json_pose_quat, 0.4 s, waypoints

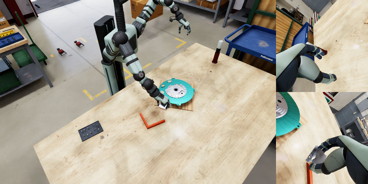R 545 -363 123, 0 0 -100, 99 13 0, 40, tips 13 12 105, 20 64 105, 6 65 105, -9 36 46. L 457 302 282, 0 0 -100, -100 -1 0, 55, tips 13 -5 105, 20 -73 105, 6 -73 105, -9 -34 55. Base. Camera 776 -1027 983, -36 59 -72, 88 46 -7
{"right": {"position": [0.545, -0.363, 0.123], "rotation": [0.001, -0.660, -0.751, 0.000], "gripper": 0.040, "thumb": [0.013, 0.012, 0.105], "index": [0.020, 0.064, 0.105], "middle": [0.006, 0.065, 0.105], "ring": [-0.009, 0.036, 0.046]}, "left": {"position": [0.457, 0.302, 0.282], "rotation": [0.001, -0.709, 0.705, 0.003], "gripper": 0.055, "thumb": [0.013, -0.005, 0.105], "index": [0.020, -0.073, 0.105], "middle": [0.006, -0.073, 0.105], "ring": [-0.009, -0.034, 0.055]}, "base": [0.000, 0.000, 0.000]}

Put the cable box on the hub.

{"right": {"position": [0.582, -0.279, 0.123], "rotation": [0.000, -0.459, -0.888, -0.002], "gripper": 0.025, "thumb": [0.015, 0.030, 0.101], "index": [0.019, 0.054, 0.103], "middle": [0.005, 0.057, 0.103], "ring": [-0.009, 0.036, 0.047]}, "left": {"position": [0.456, 0.302, 0.282], "gripper": 0.056, "thumb": [0.013, -0.006, 0.105], "index": [0.020, -0.074, 0.105], "middle": [0.005, -0.074, 0.105]}}
